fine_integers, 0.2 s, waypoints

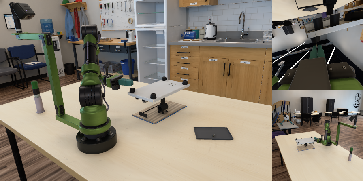R 292 55 945, 17 -99 1, 99 17 1, 6. Camera -481 -666 1258, 71 63 -32, 65 -76 -6
29218,5501,94542,10808,12772,-10802,609

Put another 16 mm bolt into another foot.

29218,5501,94146,10823,12804,-10801,352
